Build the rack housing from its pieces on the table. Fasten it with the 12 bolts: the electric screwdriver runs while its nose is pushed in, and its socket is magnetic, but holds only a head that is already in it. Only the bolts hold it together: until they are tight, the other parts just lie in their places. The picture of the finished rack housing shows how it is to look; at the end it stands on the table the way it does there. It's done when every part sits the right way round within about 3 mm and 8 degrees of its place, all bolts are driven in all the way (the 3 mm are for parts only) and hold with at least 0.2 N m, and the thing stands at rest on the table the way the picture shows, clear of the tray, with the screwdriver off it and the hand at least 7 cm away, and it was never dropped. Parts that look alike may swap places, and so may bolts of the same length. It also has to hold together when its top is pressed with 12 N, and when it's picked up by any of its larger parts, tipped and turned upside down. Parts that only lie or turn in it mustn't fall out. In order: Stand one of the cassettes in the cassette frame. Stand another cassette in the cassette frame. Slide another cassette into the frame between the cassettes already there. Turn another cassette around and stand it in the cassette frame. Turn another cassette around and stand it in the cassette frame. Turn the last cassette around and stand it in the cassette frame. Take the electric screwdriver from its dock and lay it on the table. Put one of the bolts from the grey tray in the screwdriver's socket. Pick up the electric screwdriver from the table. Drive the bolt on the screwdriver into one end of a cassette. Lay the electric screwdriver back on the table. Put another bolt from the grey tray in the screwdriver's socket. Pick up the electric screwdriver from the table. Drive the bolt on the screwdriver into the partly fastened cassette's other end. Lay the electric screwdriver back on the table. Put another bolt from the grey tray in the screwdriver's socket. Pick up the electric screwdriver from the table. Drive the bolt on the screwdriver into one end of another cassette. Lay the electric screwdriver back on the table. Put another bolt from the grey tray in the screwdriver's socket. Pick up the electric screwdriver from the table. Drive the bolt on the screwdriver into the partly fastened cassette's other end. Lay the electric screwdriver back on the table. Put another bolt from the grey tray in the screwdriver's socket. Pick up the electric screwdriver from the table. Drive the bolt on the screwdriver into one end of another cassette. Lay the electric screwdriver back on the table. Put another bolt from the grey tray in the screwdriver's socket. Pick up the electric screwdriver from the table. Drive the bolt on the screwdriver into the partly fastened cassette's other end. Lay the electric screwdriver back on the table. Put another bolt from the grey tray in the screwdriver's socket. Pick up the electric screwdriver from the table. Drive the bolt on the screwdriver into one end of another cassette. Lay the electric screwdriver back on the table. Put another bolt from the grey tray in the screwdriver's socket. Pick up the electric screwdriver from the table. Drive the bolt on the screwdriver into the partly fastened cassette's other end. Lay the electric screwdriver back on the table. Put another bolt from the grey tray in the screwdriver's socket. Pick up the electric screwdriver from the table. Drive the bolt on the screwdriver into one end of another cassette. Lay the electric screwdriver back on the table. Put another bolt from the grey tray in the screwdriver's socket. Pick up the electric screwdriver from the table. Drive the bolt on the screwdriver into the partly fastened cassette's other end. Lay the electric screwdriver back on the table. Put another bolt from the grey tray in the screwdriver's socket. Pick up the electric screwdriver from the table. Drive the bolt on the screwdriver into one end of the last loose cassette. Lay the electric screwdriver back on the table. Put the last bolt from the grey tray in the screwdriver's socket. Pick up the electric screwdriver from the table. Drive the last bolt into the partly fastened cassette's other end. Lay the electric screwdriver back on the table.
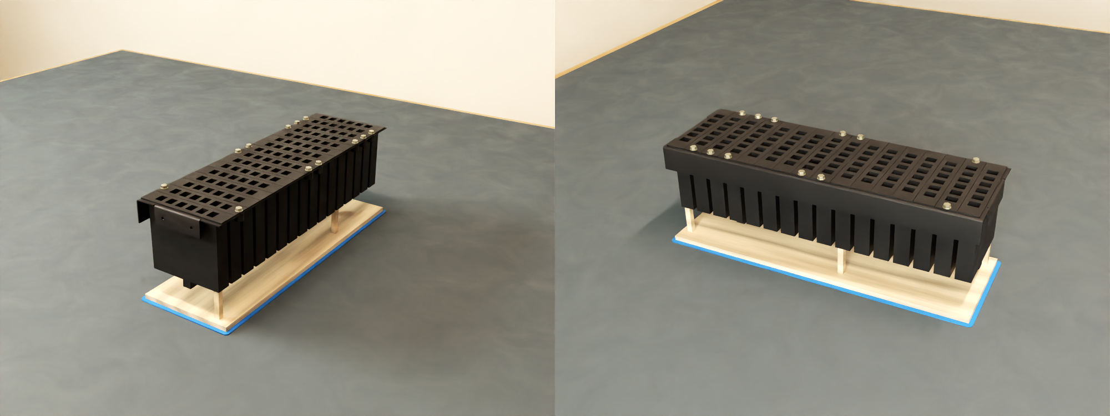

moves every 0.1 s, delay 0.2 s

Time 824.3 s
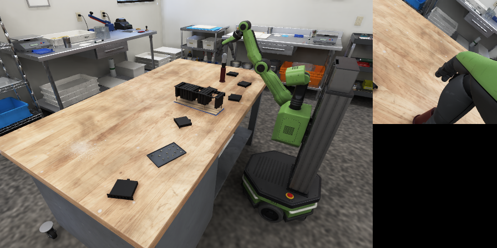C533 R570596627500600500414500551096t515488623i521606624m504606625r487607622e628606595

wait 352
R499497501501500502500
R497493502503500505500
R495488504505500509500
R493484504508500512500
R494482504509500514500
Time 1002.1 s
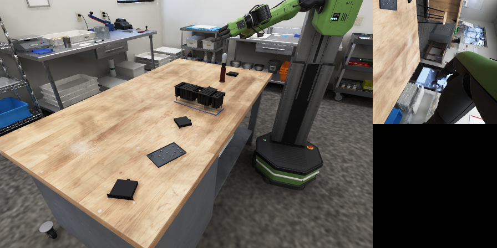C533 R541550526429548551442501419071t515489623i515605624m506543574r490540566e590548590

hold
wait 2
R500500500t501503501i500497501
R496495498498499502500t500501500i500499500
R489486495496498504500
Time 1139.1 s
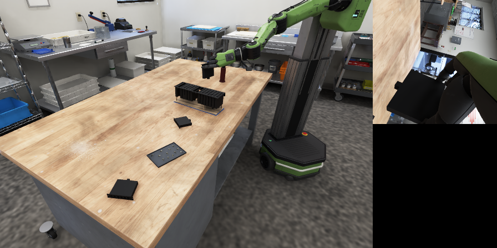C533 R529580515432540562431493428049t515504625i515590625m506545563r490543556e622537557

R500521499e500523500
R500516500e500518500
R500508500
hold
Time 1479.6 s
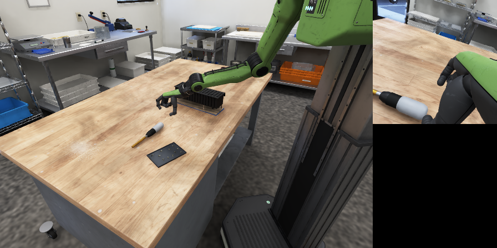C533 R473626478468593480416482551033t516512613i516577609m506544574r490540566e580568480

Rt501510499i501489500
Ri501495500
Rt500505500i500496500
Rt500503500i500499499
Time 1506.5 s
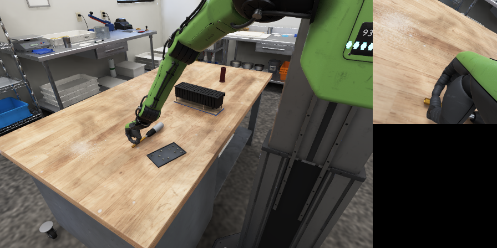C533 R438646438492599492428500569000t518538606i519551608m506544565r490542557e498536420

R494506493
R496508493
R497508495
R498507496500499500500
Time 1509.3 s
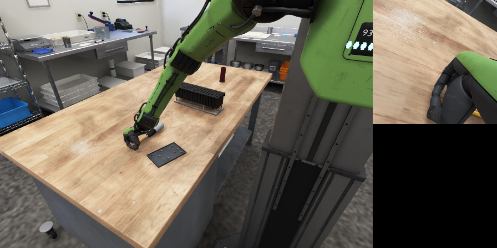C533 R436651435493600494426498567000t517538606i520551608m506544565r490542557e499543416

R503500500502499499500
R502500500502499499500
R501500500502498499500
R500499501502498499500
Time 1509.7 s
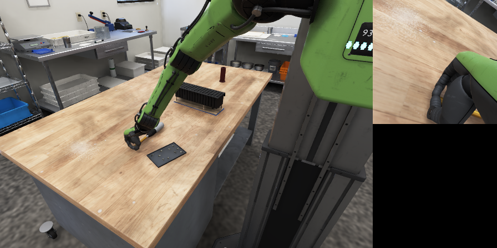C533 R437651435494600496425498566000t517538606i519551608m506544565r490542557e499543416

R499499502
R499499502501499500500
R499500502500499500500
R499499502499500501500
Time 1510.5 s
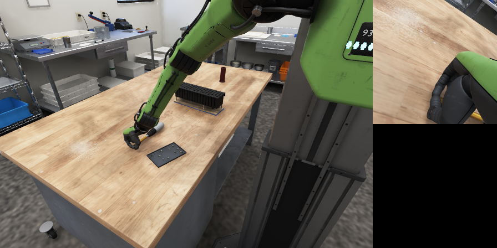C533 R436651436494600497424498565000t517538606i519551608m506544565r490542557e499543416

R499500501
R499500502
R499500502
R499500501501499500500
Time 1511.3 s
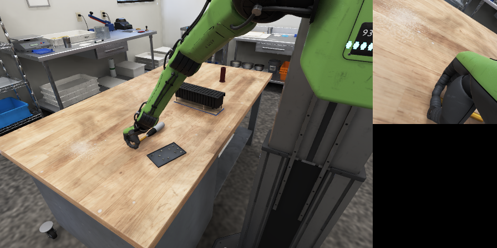C533 R436652437494600496424498565000t517538606i519551608m506544565r490542557e499544415

R502499499500500500500
R500499499499501501500
R498500497498501501500
R497500496
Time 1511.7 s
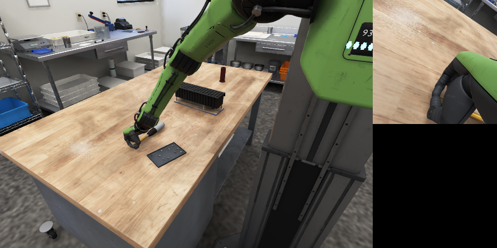C533 R436651437494600497424498565000t517538606i519551608m506544565r490542557e499543415

R497500495
hold
hold
hold
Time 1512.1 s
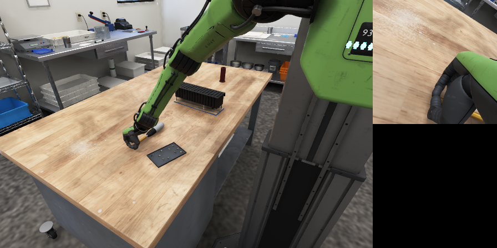C533 R435651436493600496424498565000t517538606i519551608m506544565r490542557e499544415

hold
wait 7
R502500502496504502500
R504500505493508503500
R505500505
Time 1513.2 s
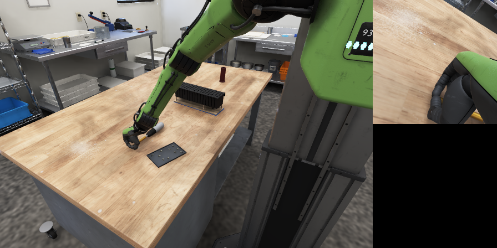C533 R435651436493600495424498565000t517538606i519551608m506544565r490542557e498544415

R504500503
R502500501501500500500
hold
R501499500501499499500
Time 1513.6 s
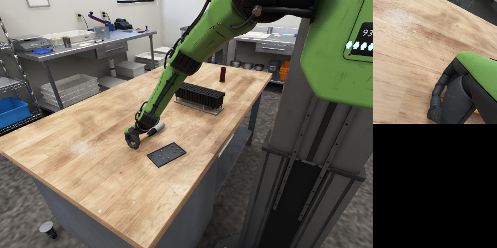C533 R436651437490599490429500570000t517538606i519551608m506544565r490542557e499543415

R501498500501498499500
R499498501502498499500
R499499502502498499500
R499500503
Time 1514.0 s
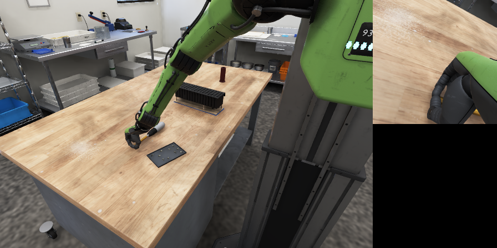C533 R437651437491599491428500569000t517538606i519551608m506544565r490542557e499543416

R498500503501499500500
R498500502501498500500
R499500501501498500500
R499500501501499500500
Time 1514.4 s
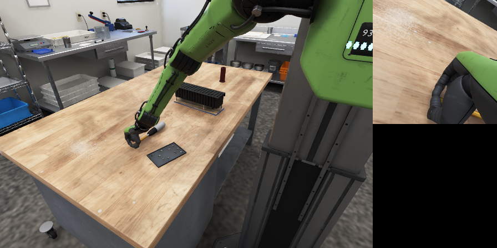C533 R436651438492599493427499568000t517538606i519551608m506544565r490542557e499543415

R499500502
R499500502501499500500
R500501502502498499500
R500501501502498499500
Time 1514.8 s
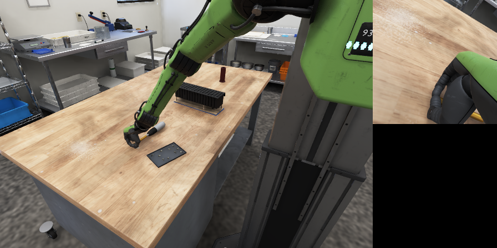C533 R436651438493600494425498567000t517538606i519551608m506544565r490542557e499544415

R500500501502498499500
R500500500502498499500
R501500500
R502500499
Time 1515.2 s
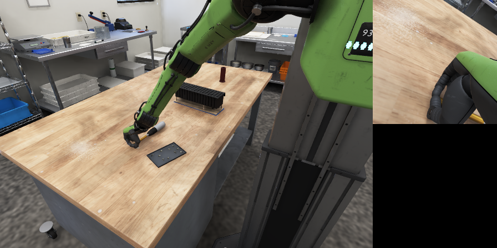C533 R435652439494600497423497564000t517538606i519551608m506544565r490542557e498545414

R502499500
R502499500500501500500
R503499500499502500500
R503500499498502501500
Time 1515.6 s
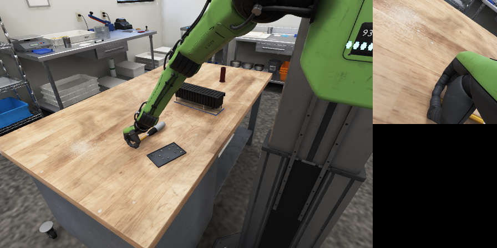C533 R436652439495600498423497563000t517538606i519551608m506544565r490542557e499544414

R502500500498502501500
R502500500498502501500
R503500500498502501500
R503500500
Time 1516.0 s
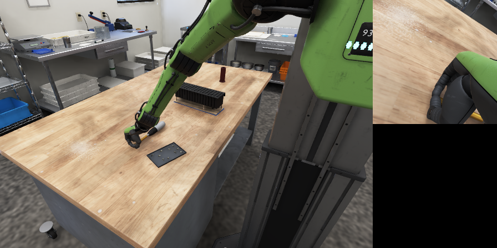C533 R437652438494600496425498566000t517538606i519551608m506544565r490542557e499544415

R503499500500501500500
R502499500501500500500
R501499500501499499500
R500499501502498499500
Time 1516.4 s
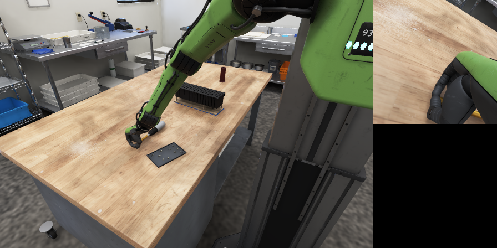C533 R438652438493600495426499568000t517538606i519551608m506544565r490542557e499543416

R499499501502498499500
R499500501
R499500501500499500500
R499500500499500500500
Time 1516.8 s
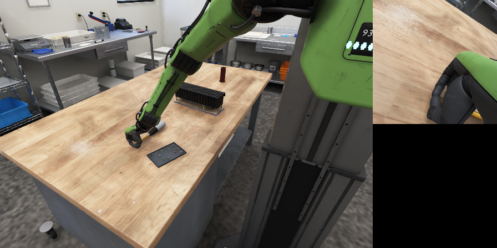C533 R438651438495600497425498566000t517538606i519551608m506544565r490542557e499543416

R498500498499501501500
R497500496
R497500495
R497499496
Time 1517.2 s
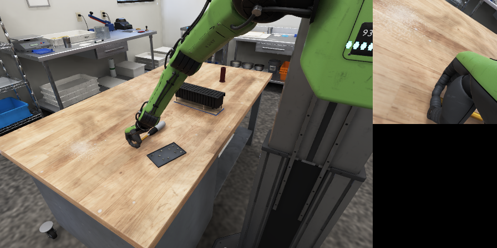C533 R437652439494600496425498566000t517538606i519551608m506544565r490542557e499544415

hold
R500500499
hold
hold
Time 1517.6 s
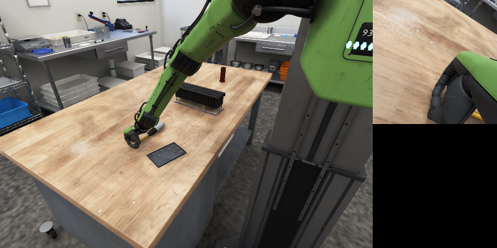C533 R436652438494600496425498566000t517538606i519551608m506544565r490542557e499544415

hold
R500498499
R500495499499500500500
R500492499
R501490502498502501500
R503490504498503501500
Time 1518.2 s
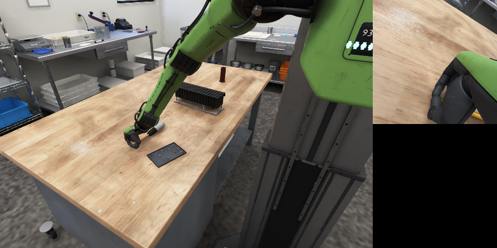C533 R436651437493600496425498566000t517538606i519551608m506544565r490542557e499543416

R506490506499503500500
R507491508499503500500
R507494509499503500500
R506496508499503500500
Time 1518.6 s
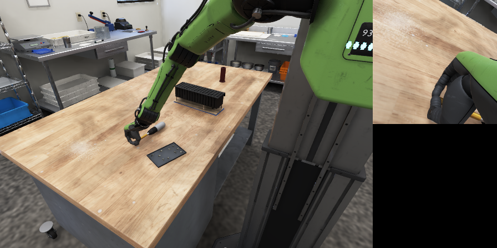C533 R437647438492600494427499568000t517538606i519551608m506544565r490542557e498537419

R505497507499502500500
R503499504
hold
hold
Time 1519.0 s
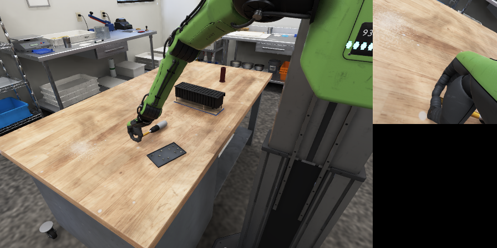C533 R439645441492599492430500571000t517538606i519551608m506544565r490542557e498535421

hold
hold
R501499501
hold
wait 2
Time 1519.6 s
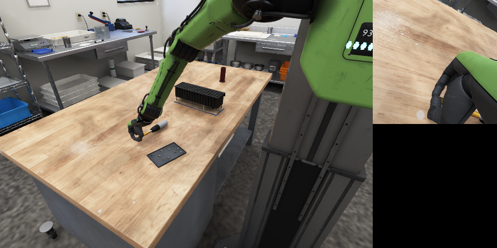C533 R440645442492599492430500571000t517538606i519551608m506544565r490542557e498535421

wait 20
Rt501504499
hold
Ri501496497
hold
hold
hold
hold
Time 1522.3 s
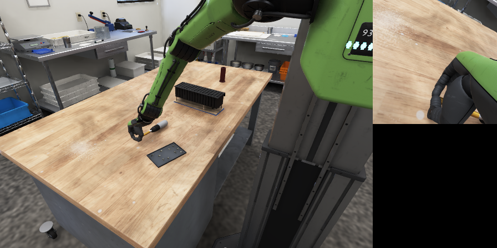C533 R440645442492599492430500571000t517539606i519551608m506544565r490542557e498534421

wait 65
R500500500
R500502502500501501500
R501504502500502501500
R501506501500502501500
R500507498
R500506498501500500500t501503498
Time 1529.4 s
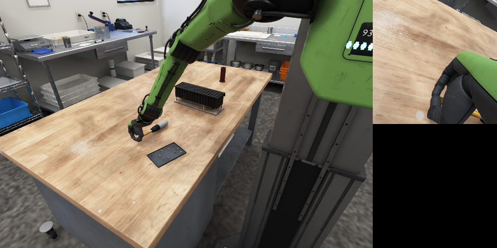C533 R440646443491599492431500572000t517539606i519551608m506544565r490542557e499536420

R500506498502499500500
R500507499502498499500
R500507499502498499500
R500505499502498499500
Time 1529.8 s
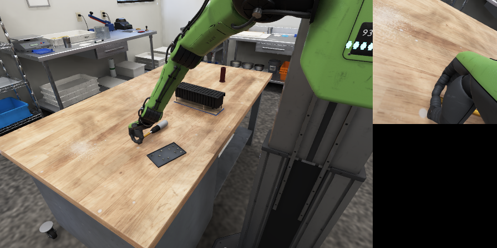C533 R440649442491599493431499573000t517538606i519551608m506544565r490542557e500540418

R500503499
R500502500
R500502500501500500500
hold
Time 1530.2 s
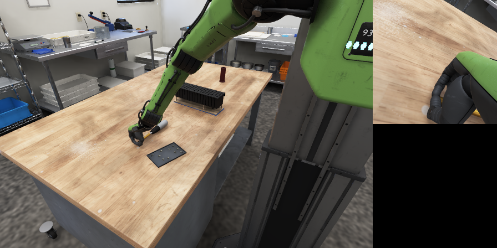C533 R440651442493600496429498571000t517538606i519551608m506544565r490542557e500543416

hold
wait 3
Ri500497498
Rt500501499i500499499
Rt500499500i500501500
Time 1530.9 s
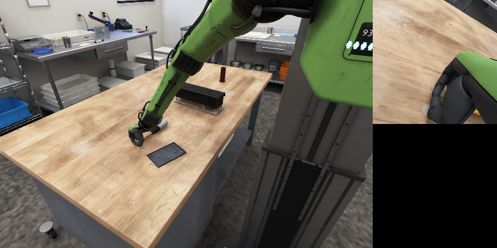C533 R440652442493600496429498571000t517538606i519551608m506544565r490542557e500544416

Rt500498500i500502500
Rt500496500i500503500
Rt500494500i499508500m500500501r500499501
Rt500494500i499510500m500501504r500499505
Rt500497501m500500506r500499505
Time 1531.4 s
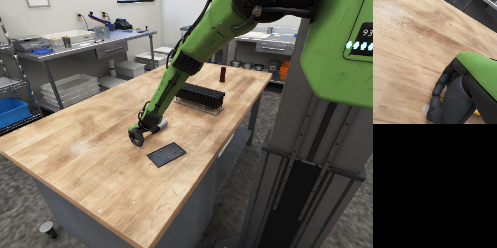C533 R440652442493600496429498571000t517535606i519553608m506544565r490542557e500544416

Rm500500506r500499506
Rm500499505r500499504
hold
Rm500500502
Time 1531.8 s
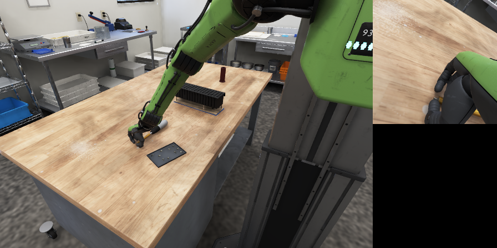C533 R440652442493600496429498571007t517531607i518563608m506544571r490540564e500544416

Rr500500501
R499499498500499500500
R498497496
R498492497499500501500
R500488501498502501500
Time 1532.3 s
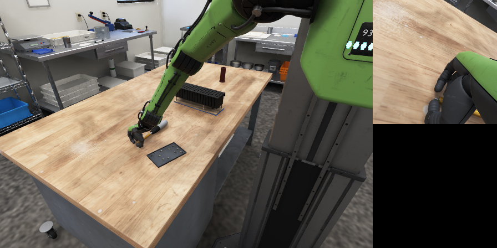C533 R439651442493600496429498570007t517531607i518563608m506544574r490540566e500544416

R503487505498503501500
R505487507498503501500
R507489509498503500500
R508491510499503500500
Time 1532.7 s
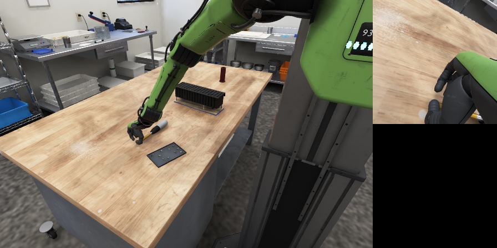C533 R440647442492599494431498572007t517531607i518563608m506544574r490540566e499538419

R508492510499503500500
R507493508499503500500
R506495506
R504497504500501500500
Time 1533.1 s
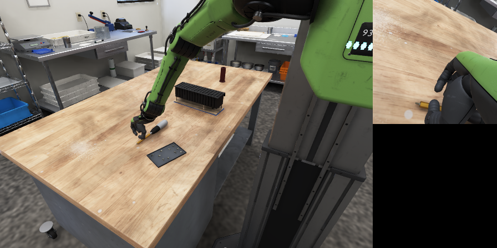C533 R443643447491599493434500575007t517531607i518563608m506544574r490540566e499532423

hold
R501499501
hold
R500500500
hold
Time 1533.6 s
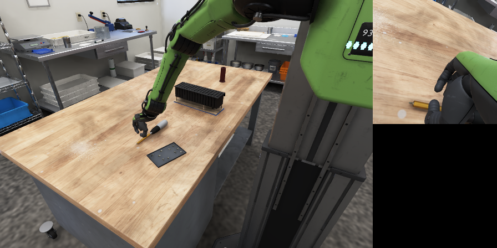C533 R444642448491599493436500576007t517531607i518563608m506544574r490540566e499530424

hold
hold
hold
hold
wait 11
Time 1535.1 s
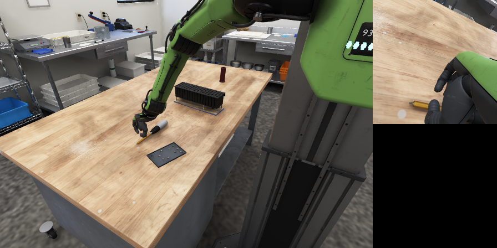C533 R444642448491599493435500576007t517531607i518563608m506544574r490540566e499530424

hold
hold
hold
hold
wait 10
